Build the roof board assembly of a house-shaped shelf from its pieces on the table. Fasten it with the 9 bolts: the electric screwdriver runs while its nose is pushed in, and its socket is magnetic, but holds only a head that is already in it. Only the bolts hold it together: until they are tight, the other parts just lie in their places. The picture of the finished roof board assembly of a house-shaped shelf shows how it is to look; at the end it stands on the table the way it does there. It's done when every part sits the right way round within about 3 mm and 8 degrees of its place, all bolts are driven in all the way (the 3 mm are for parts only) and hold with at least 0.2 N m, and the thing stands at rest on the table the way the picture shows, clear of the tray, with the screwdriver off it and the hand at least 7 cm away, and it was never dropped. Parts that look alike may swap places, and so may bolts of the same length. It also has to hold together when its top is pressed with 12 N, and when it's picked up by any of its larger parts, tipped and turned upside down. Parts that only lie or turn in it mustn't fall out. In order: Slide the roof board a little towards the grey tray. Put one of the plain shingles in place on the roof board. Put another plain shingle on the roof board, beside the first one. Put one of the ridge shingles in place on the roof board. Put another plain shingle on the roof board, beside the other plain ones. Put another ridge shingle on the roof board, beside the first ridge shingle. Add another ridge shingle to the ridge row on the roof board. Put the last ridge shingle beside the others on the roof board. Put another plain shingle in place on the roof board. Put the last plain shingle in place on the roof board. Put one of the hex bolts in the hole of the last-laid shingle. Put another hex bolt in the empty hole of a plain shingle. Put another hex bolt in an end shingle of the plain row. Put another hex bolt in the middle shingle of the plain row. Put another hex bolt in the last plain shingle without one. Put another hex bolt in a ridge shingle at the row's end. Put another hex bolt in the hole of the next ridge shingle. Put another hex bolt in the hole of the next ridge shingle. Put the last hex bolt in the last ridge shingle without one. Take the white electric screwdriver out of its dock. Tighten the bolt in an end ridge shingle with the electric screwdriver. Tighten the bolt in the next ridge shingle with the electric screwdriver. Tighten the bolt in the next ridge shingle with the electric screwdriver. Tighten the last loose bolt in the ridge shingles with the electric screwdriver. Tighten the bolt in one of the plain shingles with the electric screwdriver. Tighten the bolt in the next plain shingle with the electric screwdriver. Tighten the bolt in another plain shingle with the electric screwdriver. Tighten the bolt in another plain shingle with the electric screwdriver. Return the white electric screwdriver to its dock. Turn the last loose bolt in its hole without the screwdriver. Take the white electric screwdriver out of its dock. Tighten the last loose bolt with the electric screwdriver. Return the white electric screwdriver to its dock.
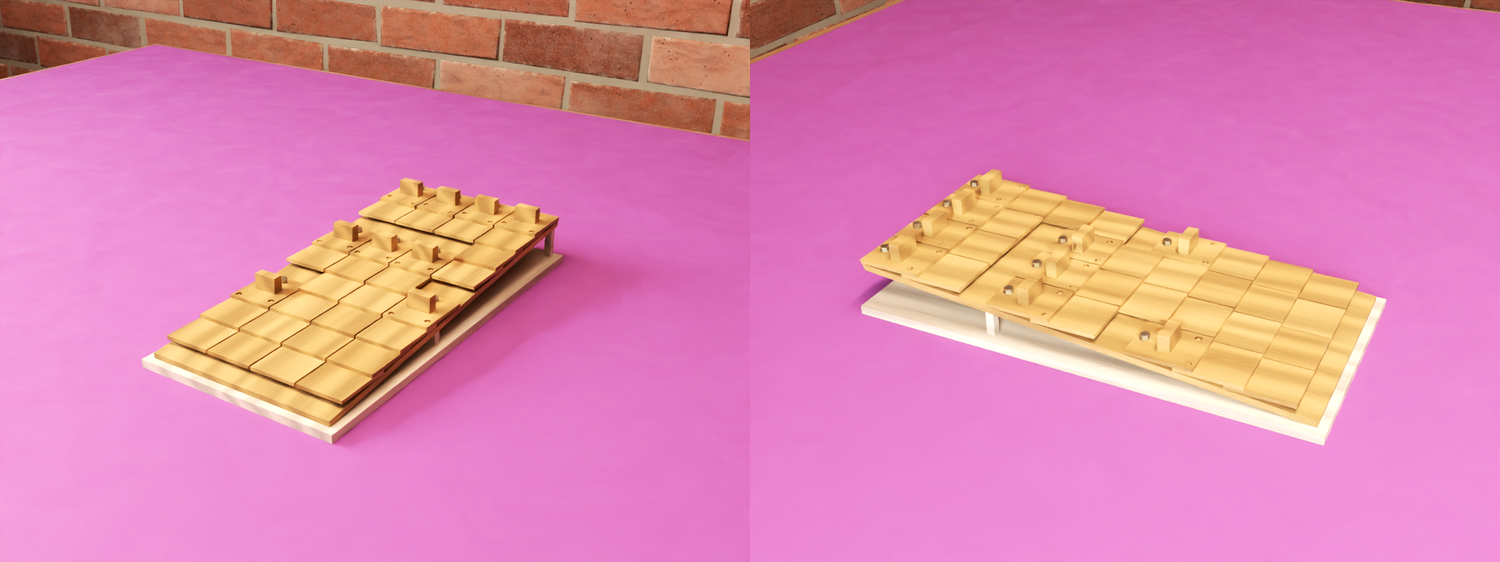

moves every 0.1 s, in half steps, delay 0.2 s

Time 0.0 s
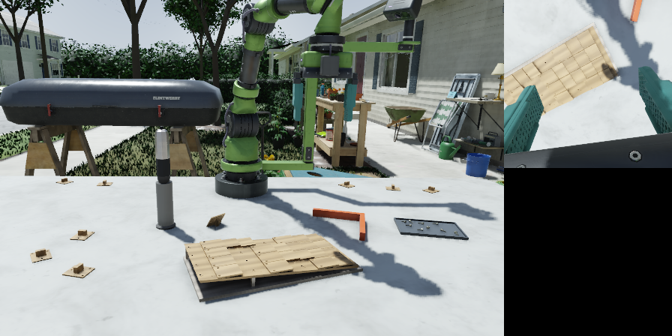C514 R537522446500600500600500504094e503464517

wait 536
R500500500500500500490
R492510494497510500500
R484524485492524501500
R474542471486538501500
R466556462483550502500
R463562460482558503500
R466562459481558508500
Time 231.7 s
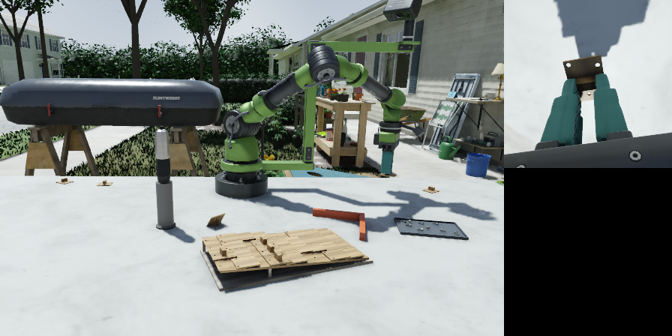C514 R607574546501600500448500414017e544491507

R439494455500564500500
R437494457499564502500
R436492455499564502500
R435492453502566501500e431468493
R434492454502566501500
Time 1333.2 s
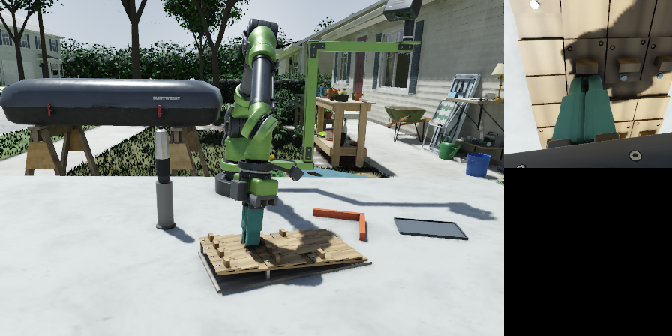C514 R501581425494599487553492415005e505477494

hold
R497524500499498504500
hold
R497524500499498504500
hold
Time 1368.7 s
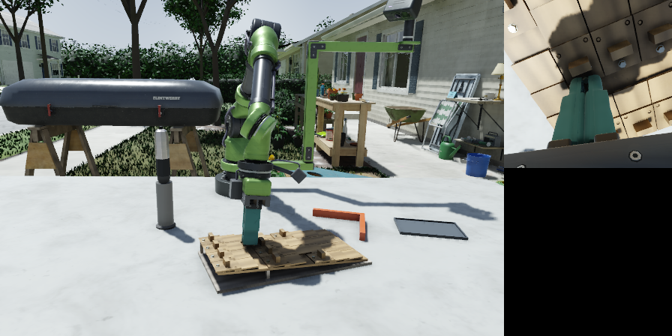C514 R500581425494599487519488403005e507477494

R495524496499496504500
hold
R497524497499496504500
R497524497499496504500
R497524497499496504500
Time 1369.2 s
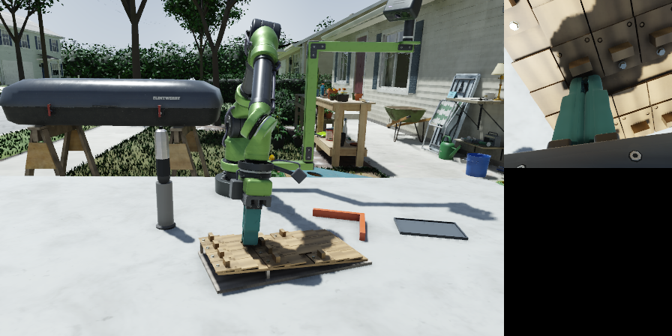C514 R500581425493599487522489403005e507477494

R498524496499496504500
R498524496499496504500
R498524496497496503500
R497524495497496503500
R495524496499496504500
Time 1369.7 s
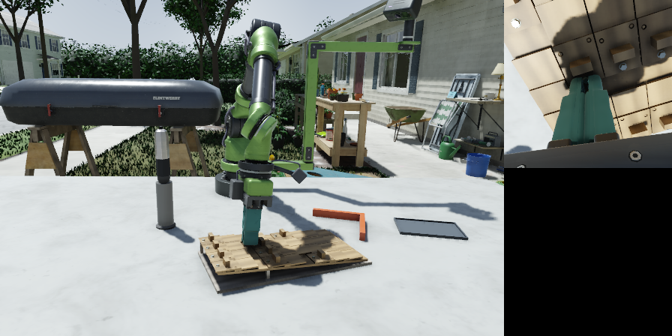C514 R500581425493599487526490404005e506477494

R495524496499496504500
R495524496497496503500
R495524496497496503500
R497524495499496504500
R497524495499496504500
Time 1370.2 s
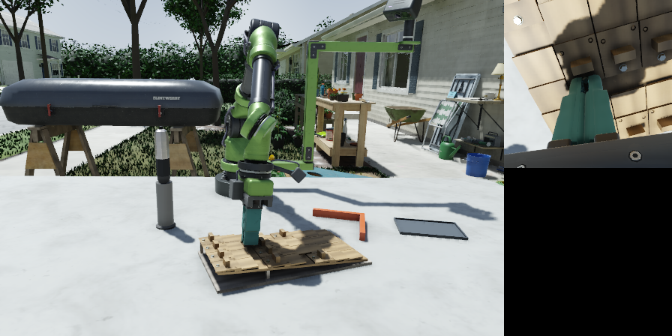C514 R500581425494599487530489405005e506477494

hold
R497524495496496505500
hold
R497524495499496504500
R497526495499496504500
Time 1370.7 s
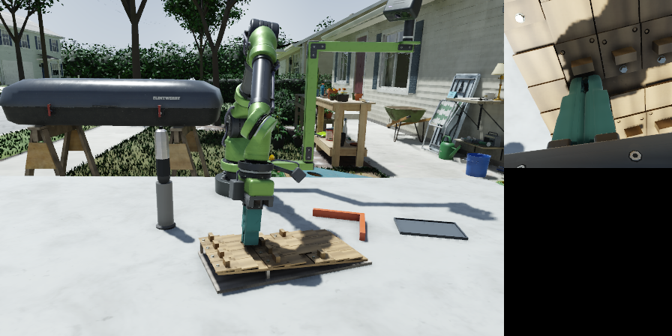C514 R500581425494599487533490406005e506477494

R495526496497496503500
R495526496496496505500
R495526496498496506500
R495524496499496504500
R495524496499496504500
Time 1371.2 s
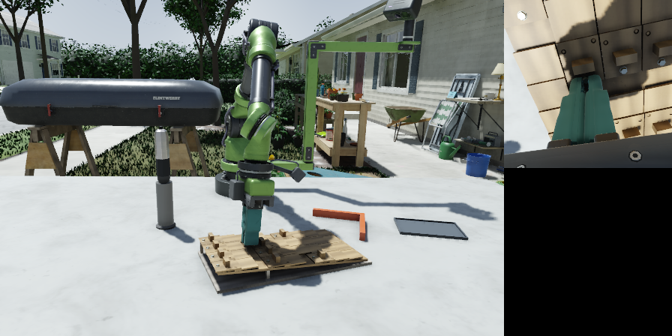C514 R500581425494599487536490407005e505477494

R495524496498496506500
R497524495498496506500
R497524495497496503500
R497524495497494503500
hold
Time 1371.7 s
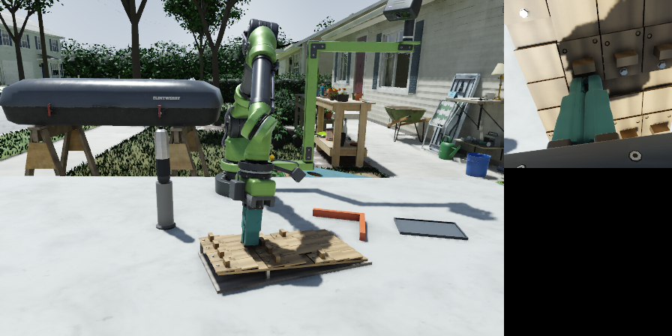C514 R500581425494599488539491409005e505477494

R497524495498496506500
R497526495498496506500
R497526495497496503500
R497526495497496503500
R497524495496496505500
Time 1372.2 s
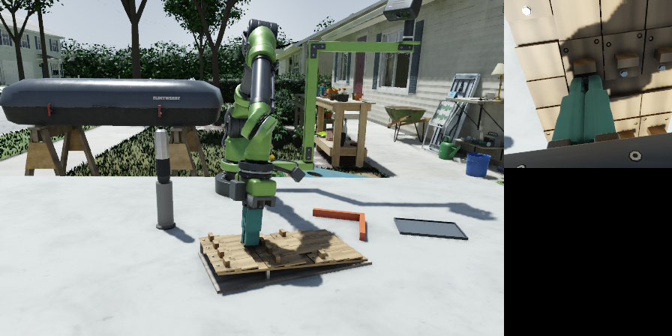C514 R500581425494599488543492410005e505477494

R497524495496496505500
R497526495496496505500
R497526495498496506500
R497526495498494506500
hold
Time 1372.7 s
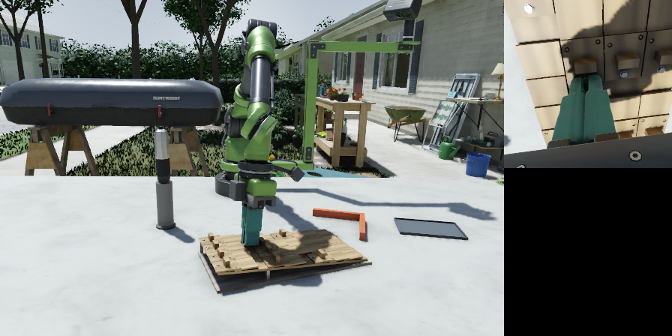C514 R500581425494599488546492412005e504477494

R497526495497496503500
R497526495497496503500
R497526495497496503500
R495526493496496505500
R495526493496496505500
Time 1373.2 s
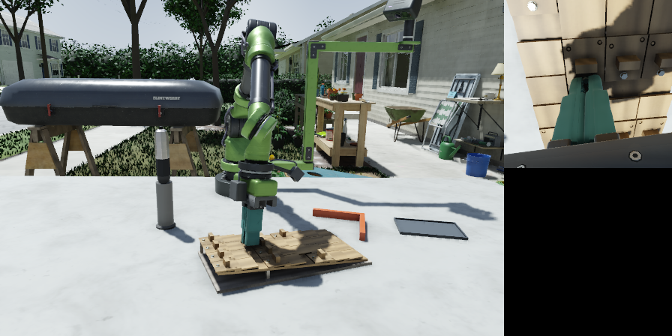C514 R500581425494599488549492413005e504477493

R495526493497496503500
R497524495497496503500
R497524495496496505500
R497524495496496505500
R495524496499496504500
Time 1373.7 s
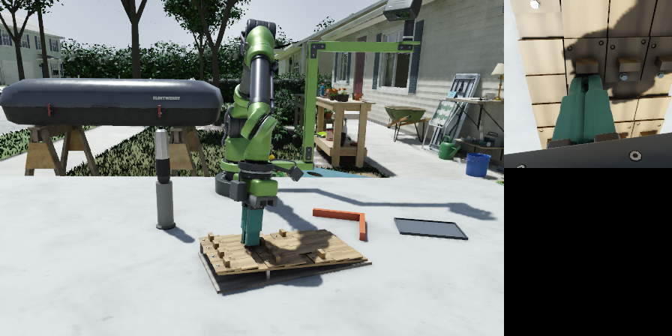C514 R500581424494599487553493415005e504477493

R498524496499496504500
R498526496497496503500
R497526497497496503500
R497526497499496502500
R497524497499496502500
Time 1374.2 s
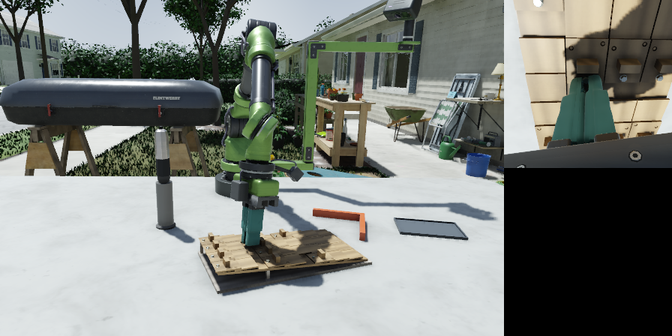C514 R500581424493599487556493417005e504477493

R498524496497496503500
R498526496499496504500
R498526496500496503500
R498526496499496502500
R498526496497496503500
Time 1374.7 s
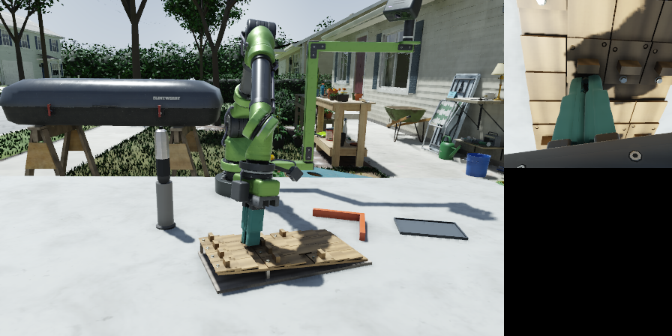C514 R500581424493599488559494419005e504477493

R498526496497496503500
hold
hold
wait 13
R498526496497496503500
R497526495497492503500
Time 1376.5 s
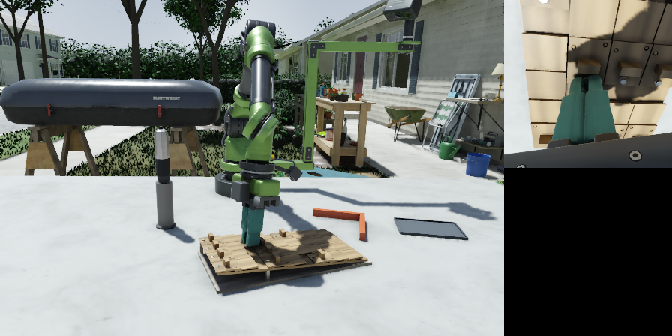C514 R501581424493599488561495421005e504477493

R497526495497492503500
R497526495497492503500
R497524495497490503500
R497524495497490503500
R497524495499490504500
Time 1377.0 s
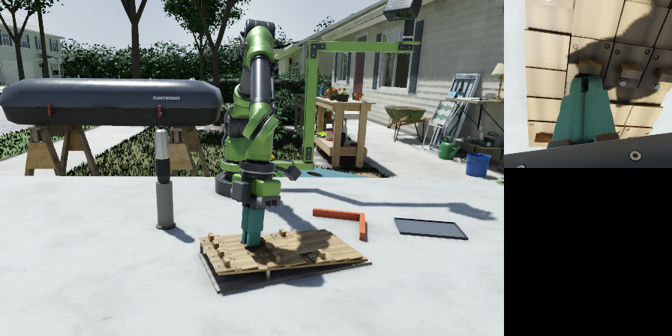C514 R501581424493599487566495425005e503477493

R497524495499490504500
R495524496497492503500
R495524496497492503500
R495524496497492503500
hold
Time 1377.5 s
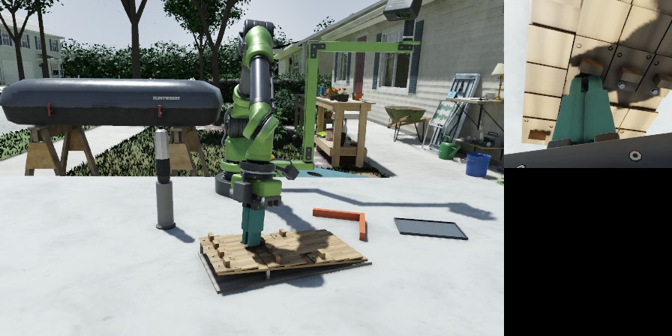C514 R501581424493599487572496431005e503477493

hold
hold
hold
hold
hold
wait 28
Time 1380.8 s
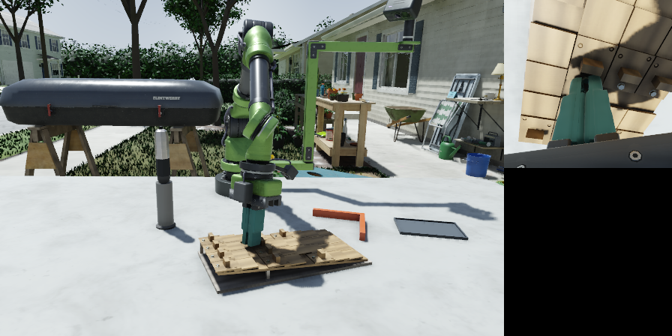C514 R501581424493599487574496433005e502477493

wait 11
R495520496
R495516496
R495512496
R495506496
R495504496
R497502497
R497500497
R498498499
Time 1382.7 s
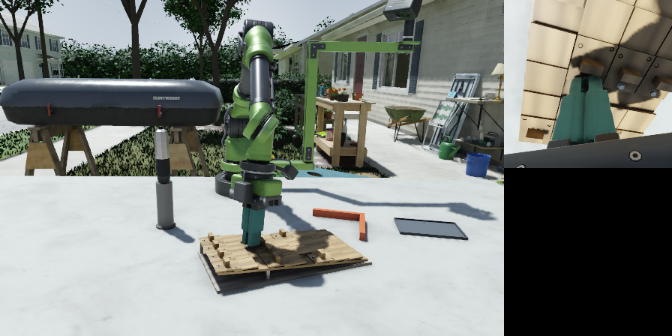C514 R501581424493599487574497433005e502477493

hold
R500498500
R500498500
hold
R500498500
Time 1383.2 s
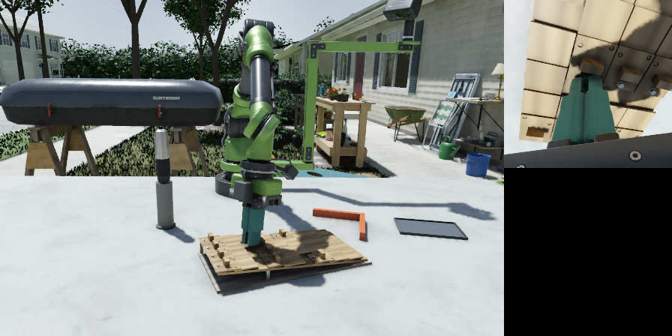C514 R501581424492599486574496433005e503477494

hold
hold
hold
hold
hold
hold
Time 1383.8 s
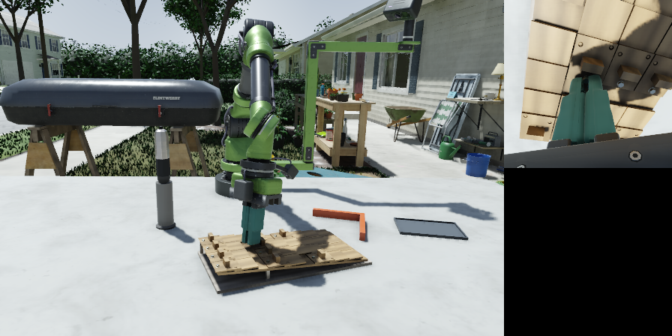C514 R501580424492599486574496433005e503476494

hold
hold
hold
hold
hold
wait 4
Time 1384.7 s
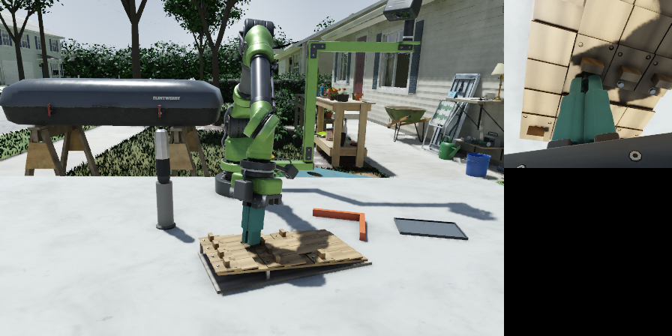C514 R501580424492599486574496433005e503476494

hold
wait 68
R500500500504500498500
R501500498508500496500
R501502498510500498500
R498502499507500498500
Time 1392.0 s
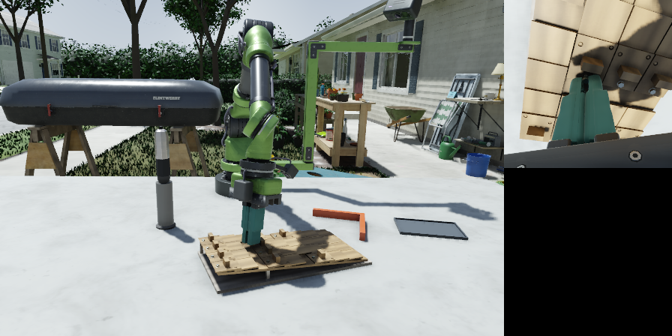C514 R501580424493599488574497433005e502477493

R498502499506500499500
R498502499504500498500
R498502499
R500502500
R501504498
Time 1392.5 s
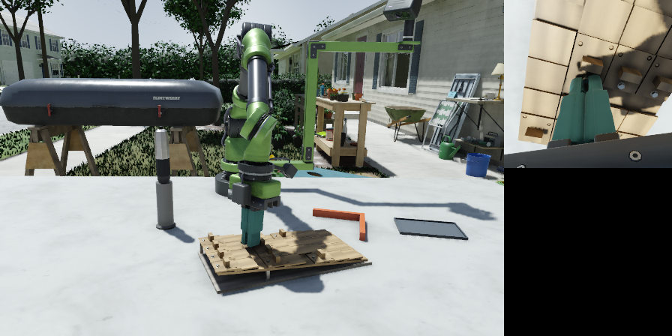C514 R501581424495600494574500433005e501479491

R501504498500502500500
R500504500500512500500
R499504502500520500500
R499504502499522502500
R499504502499524502500
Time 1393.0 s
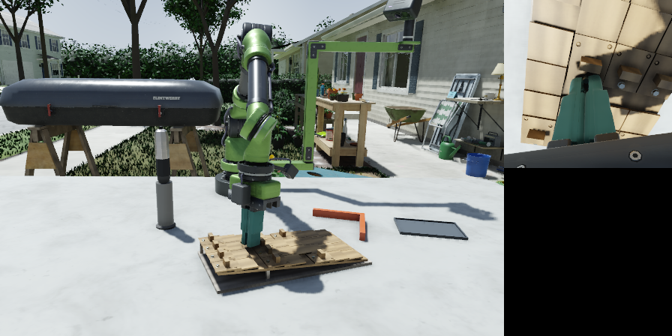C514 R501581424495600495570500429005e502479490

R499504502500524500500
R499504502500524500500
R499504502500524500500
R499506502500524500500
R499506502500524500500
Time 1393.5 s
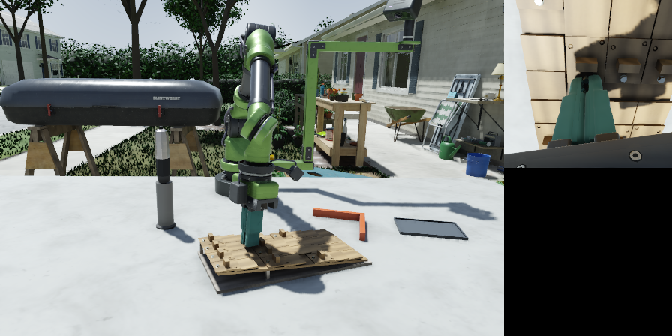C514 R500581424493600496553500415005e504479491

R497506503500524500500
R497506503499524502500
R497506503499524502500
R499506504500522500500
R499506504502524501500
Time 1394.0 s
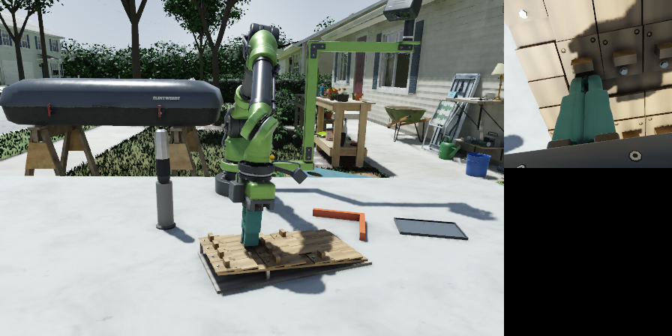C514 R500581424493600497534499406005e506480491

R499506504502524501500
R499506504500524500500
R499504504500524500500
R499502502502524501500
R499502502502524501500
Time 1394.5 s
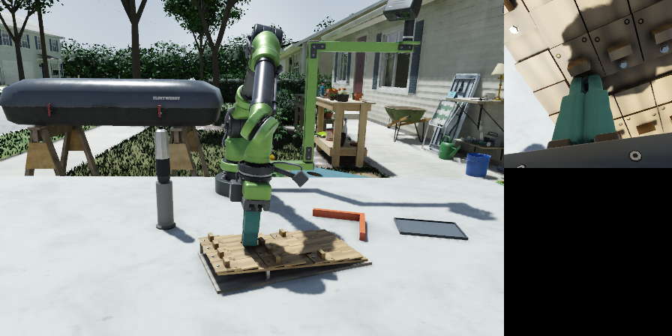C514 R500581425493600498513499401005e507480491

R499502502500524500500
R499504502500524500500
R499504502499520502500
hold
R497504500500504500500
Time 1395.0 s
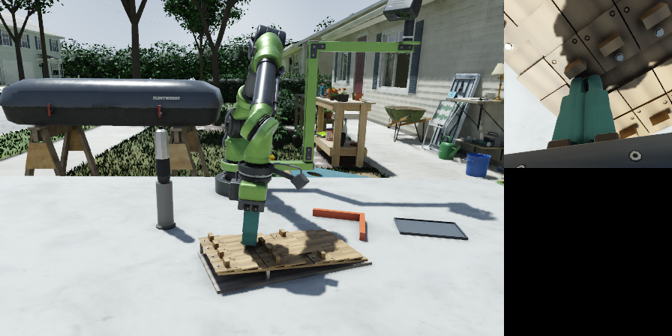C514 R500581426493600501491500400005e509481490

hold
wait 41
R498502499
R498500499500500503514
R498500499499500502507
hold
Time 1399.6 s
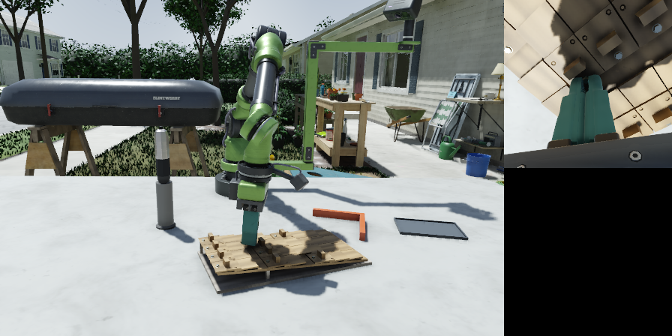C514 R500581426493600501487500401005e510481490

hold
hold
hold
hold
hold
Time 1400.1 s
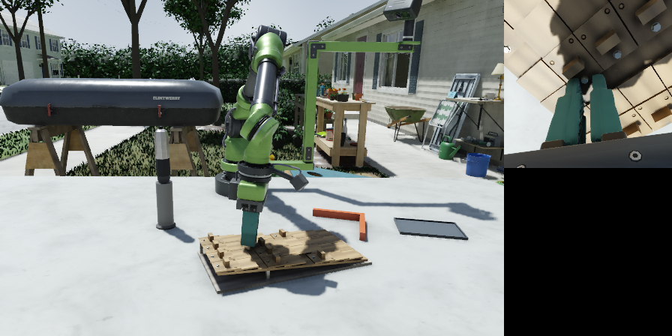C514 R500581426492600501487500401012e510481490

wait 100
R500490500
R502476501500500500540
R496458502501500498540
R487438500501500496540
R464434494499500489540
R437442485498502480537
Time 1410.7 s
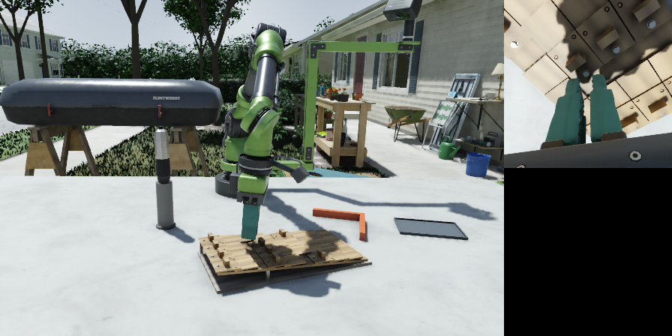C514 R500576426493600501487500401012e509479492

R417452481497502475500
R410456481496502473500
R410458484494502472500
R413458486496502471500
R417458494496502471500
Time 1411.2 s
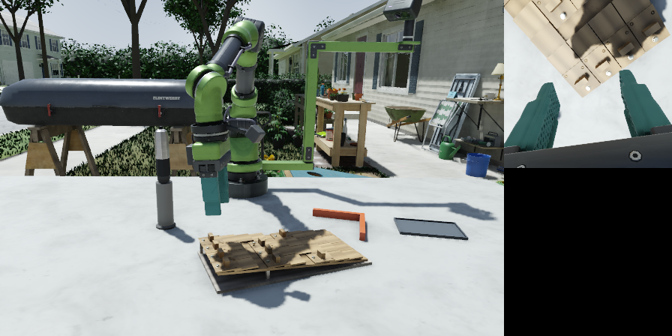C514 R482561422511599499486500401060e495476493

R421460502496502471500
R422464519494502469500
R423466538495504468500
R428468557494504469500
R435470573496502471500
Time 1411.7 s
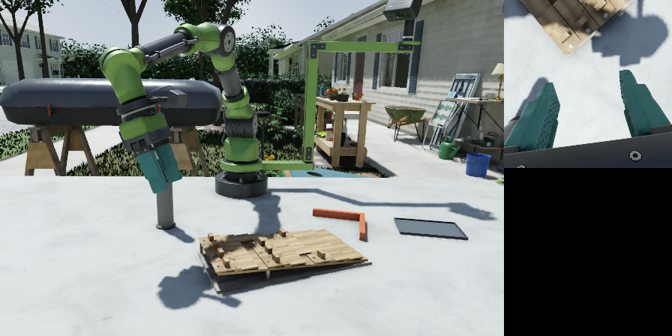C514 R462551421535594494484500401060e476479492

R443474583496502473500
R452482587496502476500
R457488591496500476500
R454488594496500476500
R455488593496502476500
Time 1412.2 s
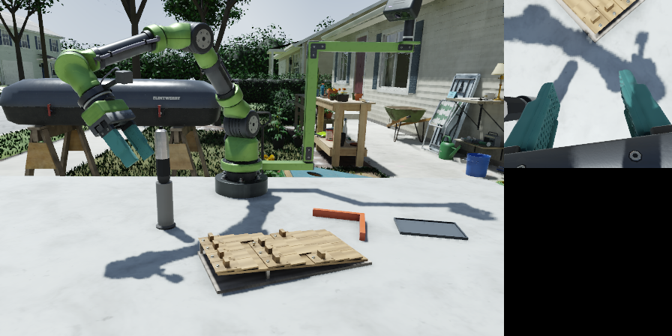C514 R443542442560579488481499402060e462477501

R461486592496502476500
R485500575498500480500
R518522548500500484500
R535532523500500490500
R532528505
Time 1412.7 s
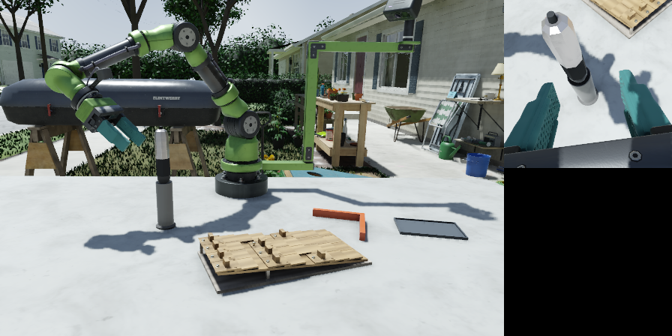C514 R433540466575564484479499402060e453476512

R519516495
R508506496
hold
hold
hold
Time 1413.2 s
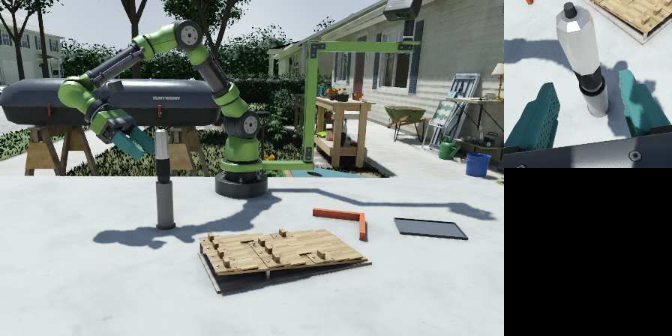C514 R440545468578560484479500402060e455475512

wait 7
R507508498
R521520494
R532526490
R533526491
R530522491
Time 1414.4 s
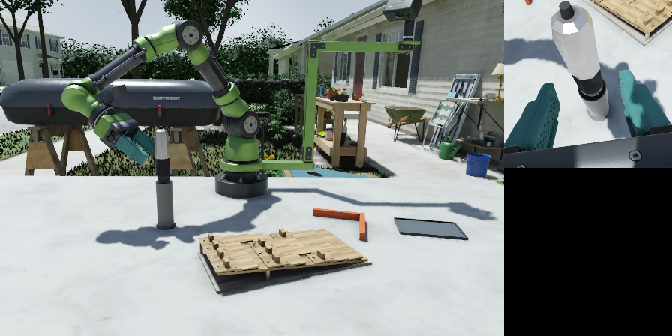C514 R443548467578560484479500402060e455475511

R525518495
R518512497
R508506499
hold
hold
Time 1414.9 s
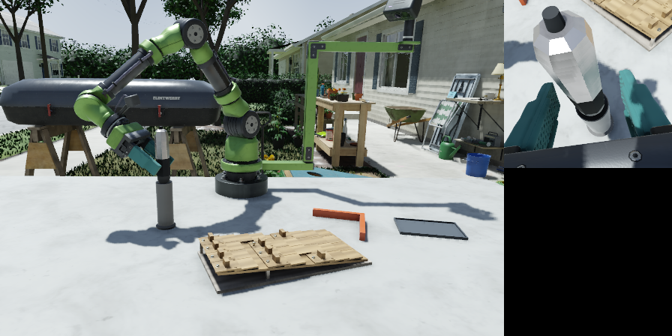C514 R449553466578560484479500402060e458474509

R500500500500498500460
R500500500500498500460
R500500500500500500460
R500500500500500500460
R500500500500500500463
hold
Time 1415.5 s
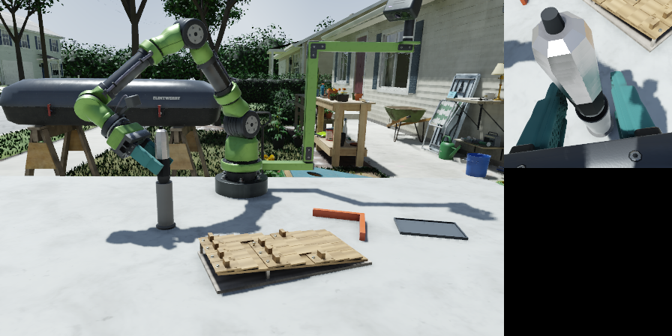C514 R450553466578560484480500402037e458474509

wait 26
R500498497
R498480499
R496454499
R496422499
R500398497
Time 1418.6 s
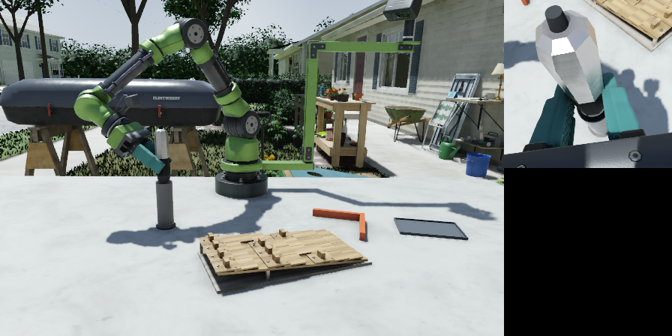C514 R450552466578560484480501402030e459473510

R498388499
R499390502
R509396492498504499500
R525406479498508499500
R550442461498512499500
